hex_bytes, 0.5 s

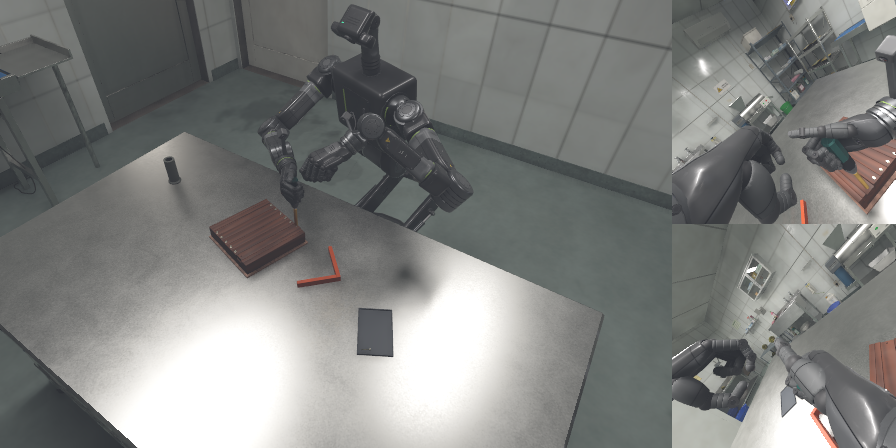R -69 830 1038, 83 4 -56, -56 3 -83, 0, tips 66 95 80, 22 49 74, 5 46 73, -12 44 73, -29 47 74. L -56 783 1017, -29 95 -13, 87 31 39, 5, tips 18 -32 106, 18 -62 108, 6 -43 74, -10 -41 66, -21 -39 59. Base. Camera 1059, 0 68 73, 100 -1 0

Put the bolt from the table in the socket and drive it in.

800800800800800800FFF800800800800800800800800800800800800800800800800800800800800800F15800800800800800800800800800800800800800800800800800800
